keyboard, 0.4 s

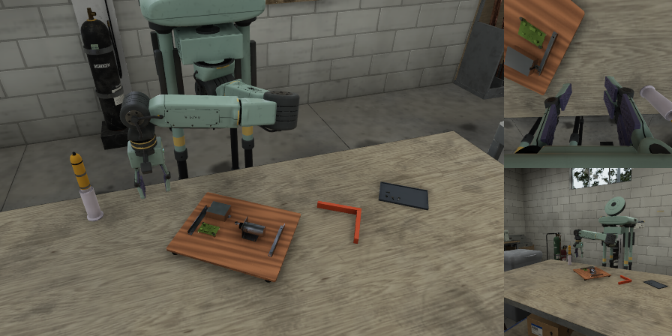R -279 640 809, 0 100 7, -97 1 -22, 56. Base. Camera 779, -1 58 81, 100 1 0

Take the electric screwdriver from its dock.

> a84 r21 w34 k2 e24 x1
